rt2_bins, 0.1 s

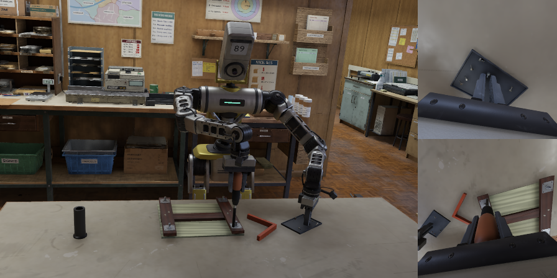R 578 -57 952, 0 0 -100, 0 -100 0, 34. L 504 267 775, 0 0 -100, 82 -58 0, 10. Base. Camera 1874 -373 1515, -95 15 -28, 14 99 6

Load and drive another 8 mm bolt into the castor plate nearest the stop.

0 128 128 127 128 128 128 198 128 125 132 128 126 124 254 128 128 128
